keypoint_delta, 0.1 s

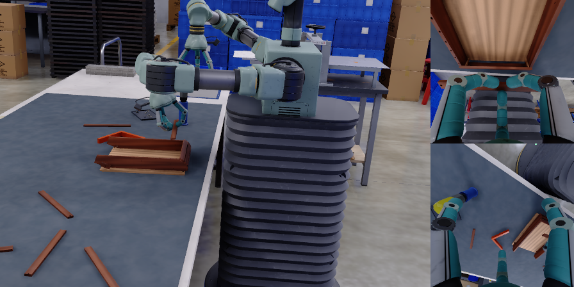R -62 384 1975, 0 100 0, -8 0 -100, 142, tips 0 -82 147, 71 41 147, -71 41 147. L -121 529 1659, 38 92 -1, -47 20 86, 18, tips 0 16 132, 14 -7 131, -17 -10 133. Base. Camera 652, 2 33 94, 100 -5 0

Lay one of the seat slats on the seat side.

R500500500500500500500500500 L503513500508497487494503513t500499499i498500499m504504497
